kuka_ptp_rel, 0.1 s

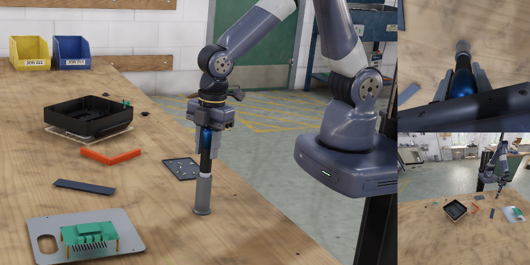R joints 0 35 97 1 47 -30, 480 3 165, 2 1 -100, -49 87 0, 34. Torso joints 528. Base. Camera 1035 1152 664, -39 -86 -33, -92 39 8

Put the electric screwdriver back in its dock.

PTP_REL {A1 -0.18, A2 0.19, A3 0.04, A4 -0.31, A5 -0.22, A6 0.39}
GRIP(52.0)
